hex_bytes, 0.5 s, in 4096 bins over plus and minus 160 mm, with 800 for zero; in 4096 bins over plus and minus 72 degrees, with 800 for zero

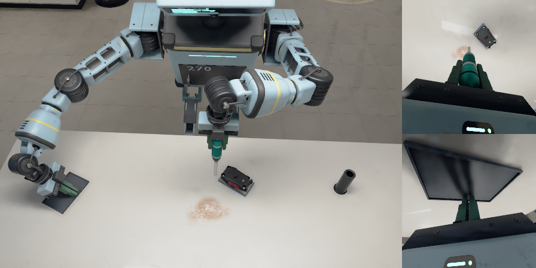R -471 1054 590, 51 86 0, -1 0 100, 4. L 45 788 600, -1 100 -1, 100 0 -6, 32. Base. Camera 1073, 0 78 63, 100 0 0

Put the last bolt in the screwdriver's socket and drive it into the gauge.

8268177E58018FD7FEEFF800800800800800800FF9800800800
